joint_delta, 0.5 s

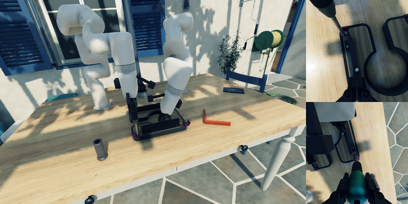R joints 2 9 21 110 -3 62 -48, 529 -138 210, -1 0 -100, 95 -30 -1, 36. L joints 44 25 -17 110 43 47 -106, 515 0 92, -10 -39 -91, -97 26 0, 2. Camera 1072 -183 487, -86 22 -46, 29 95 -8

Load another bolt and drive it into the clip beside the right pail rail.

R501474503528507492501464 L499502501502502498499498
